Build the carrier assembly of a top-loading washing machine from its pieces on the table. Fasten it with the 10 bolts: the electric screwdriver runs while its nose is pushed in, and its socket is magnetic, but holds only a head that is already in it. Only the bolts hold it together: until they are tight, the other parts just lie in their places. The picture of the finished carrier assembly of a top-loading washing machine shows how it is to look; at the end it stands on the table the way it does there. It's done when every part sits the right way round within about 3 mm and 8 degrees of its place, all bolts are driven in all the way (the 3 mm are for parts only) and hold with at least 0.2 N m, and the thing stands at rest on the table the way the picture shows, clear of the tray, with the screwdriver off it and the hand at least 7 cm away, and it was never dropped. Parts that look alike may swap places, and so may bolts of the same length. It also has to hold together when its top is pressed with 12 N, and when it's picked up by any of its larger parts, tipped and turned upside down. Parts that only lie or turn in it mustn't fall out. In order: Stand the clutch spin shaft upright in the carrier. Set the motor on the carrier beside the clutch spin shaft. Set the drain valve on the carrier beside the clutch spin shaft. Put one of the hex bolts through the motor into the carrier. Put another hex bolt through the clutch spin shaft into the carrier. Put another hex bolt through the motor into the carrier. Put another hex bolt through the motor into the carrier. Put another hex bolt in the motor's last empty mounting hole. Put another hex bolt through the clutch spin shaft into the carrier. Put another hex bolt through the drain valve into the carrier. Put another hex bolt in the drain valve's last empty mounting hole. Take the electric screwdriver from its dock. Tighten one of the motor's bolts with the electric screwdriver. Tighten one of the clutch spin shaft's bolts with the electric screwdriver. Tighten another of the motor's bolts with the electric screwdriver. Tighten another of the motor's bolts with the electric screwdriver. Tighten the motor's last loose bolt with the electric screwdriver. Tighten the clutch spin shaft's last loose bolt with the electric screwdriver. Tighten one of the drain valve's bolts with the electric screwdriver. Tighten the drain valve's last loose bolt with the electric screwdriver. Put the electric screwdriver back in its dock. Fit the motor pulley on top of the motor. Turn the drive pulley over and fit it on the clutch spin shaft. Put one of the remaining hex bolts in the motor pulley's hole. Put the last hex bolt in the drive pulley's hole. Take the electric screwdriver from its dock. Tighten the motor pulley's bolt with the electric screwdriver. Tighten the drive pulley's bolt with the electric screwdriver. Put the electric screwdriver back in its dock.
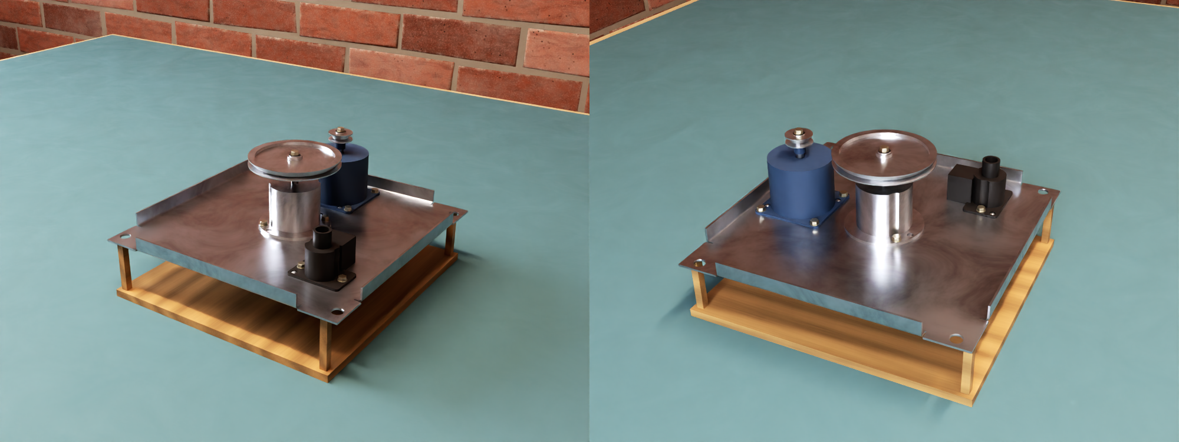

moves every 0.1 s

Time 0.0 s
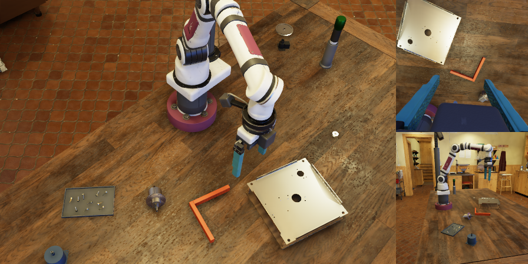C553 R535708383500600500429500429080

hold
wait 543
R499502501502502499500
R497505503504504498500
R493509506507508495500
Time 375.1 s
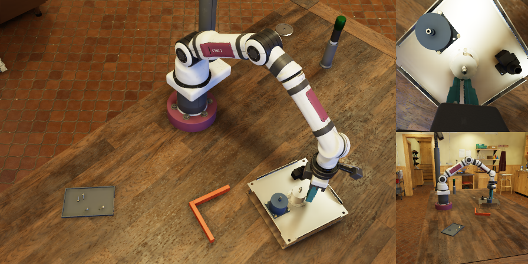C553 R584764391500600500531500595006

R500504500
R500504500
hold
R500501500
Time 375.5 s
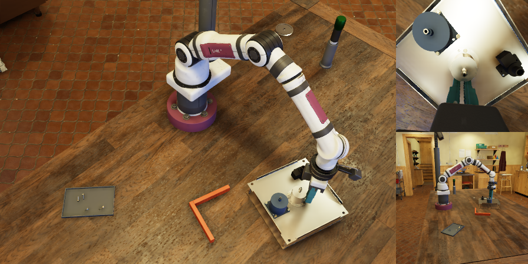C553 R584765391500600500531500595006

hold
R501501501
R500501501
R499500501
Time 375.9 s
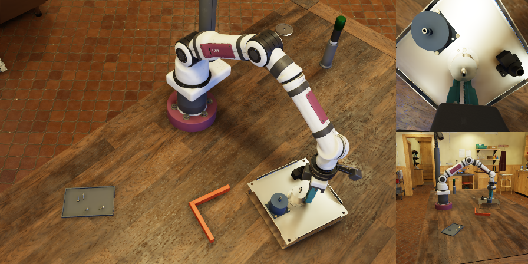C553 R584765391500600500531500595006

hold
R499500500
R500501500
hold
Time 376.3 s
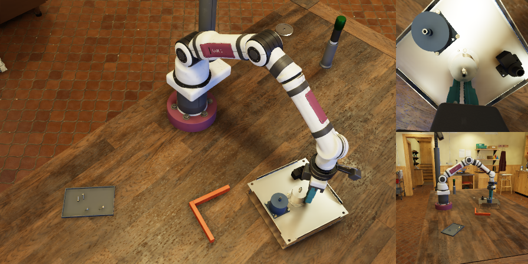C553 R584765391501600500531500595006

hold
R501501501
hold
hold
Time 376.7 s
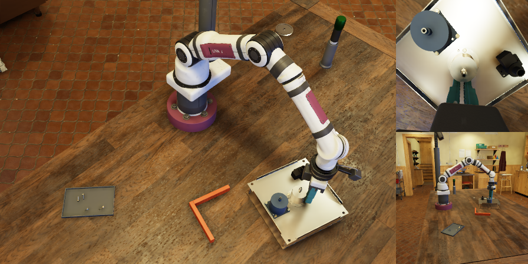C553 R584766391500600500531500595006

hold
hold
hold
hold
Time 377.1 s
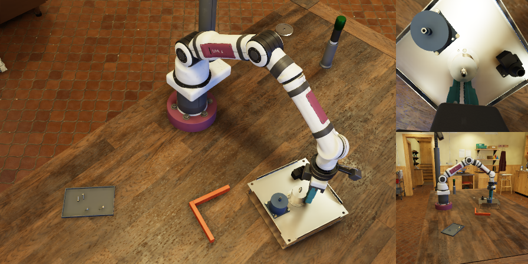C553 R584766391500600499531501595006

hold
hold
hold
hold
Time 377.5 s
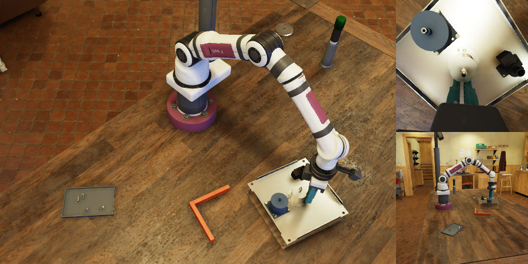C553 R584766391500600499531501595006

hold
hold
hold
hold
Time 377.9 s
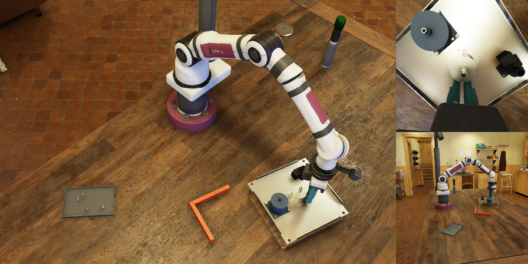C553 R584766391500600499531501595006

hold
hold
hold
hold
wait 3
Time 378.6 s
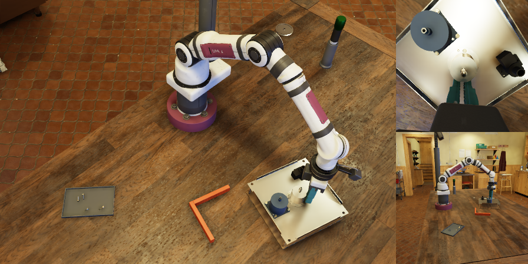C553 R584766391500600499531501595006

hold
hold
hold
hold
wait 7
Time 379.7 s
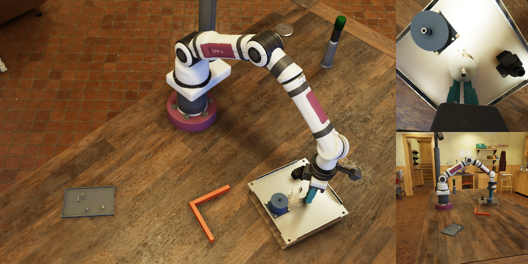C553 R584766391500600499531501595006

hold
hold
hold
hold
hold
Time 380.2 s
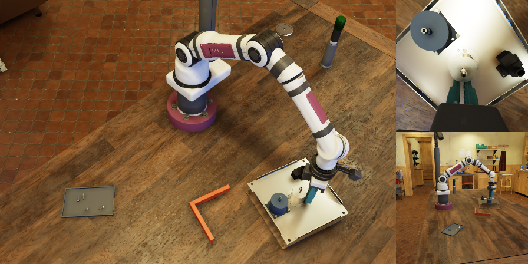C553 R584766391500600499531501595006

hold
hold
hold
hold
hold
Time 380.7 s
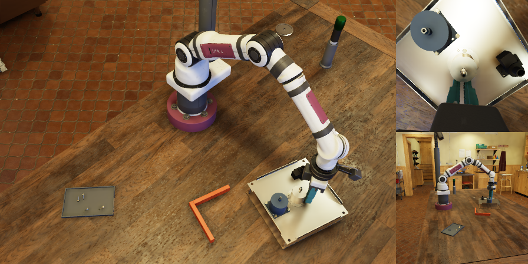C553 R584766391500600499531501595006

hold
hold
hold
hold
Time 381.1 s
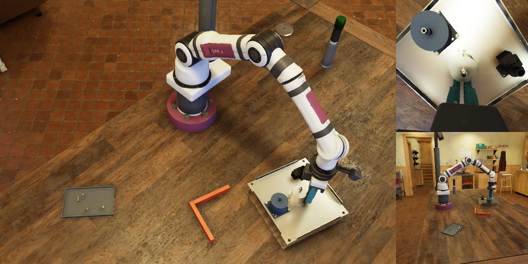C553 R584766391500600499531500595006

hold
hold
hold
hold
hold
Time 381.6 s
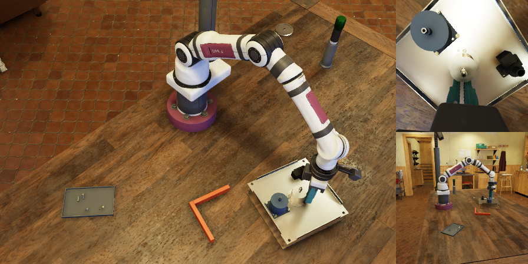C553 R584766391500600499531500595006

hold
hold
hold
hold
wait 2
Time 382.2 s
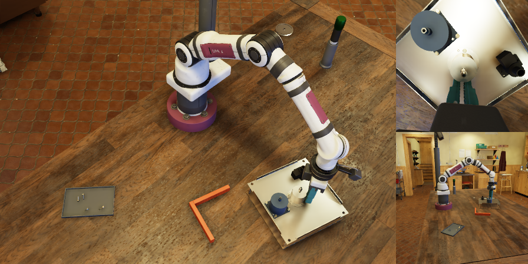C553 R584766391500600499531500595006

hold
hold
hold
hold
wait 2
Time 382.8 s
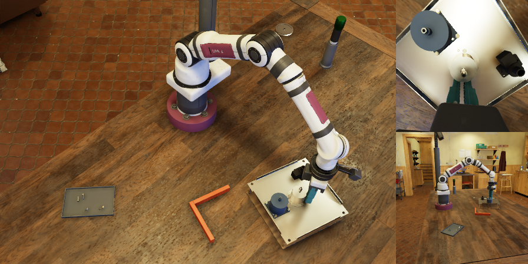C553 R584766391500600499531500595006

hold
hold
hold
hold
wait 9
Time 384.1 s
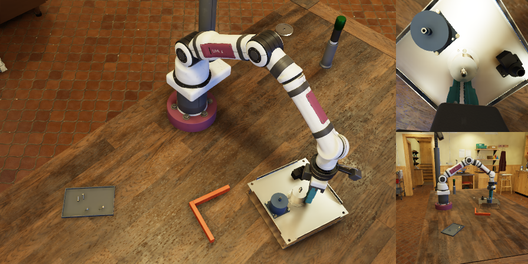C553 R584766392500600499531500595006

hold
hold
hold
R500500500
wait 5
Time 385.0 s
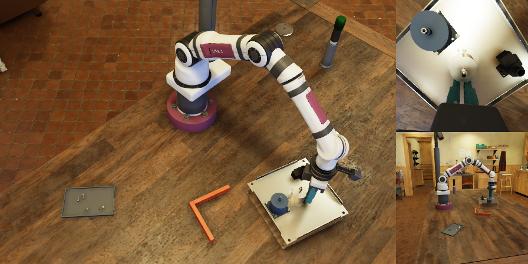C553 R584766391500600500531500595006

hold
hold
hold
hold
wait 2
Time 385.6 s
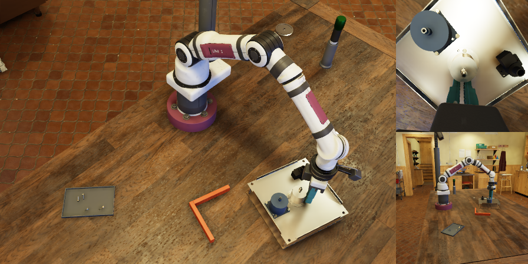C553 R584766391500600500531500595006

hold
hold
hold
hold
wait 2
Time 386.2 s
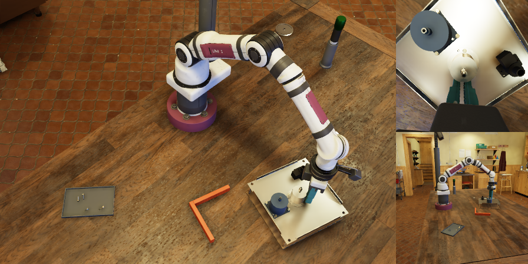C553 R584766391500600500531500595006

hold
hold
hold
hold
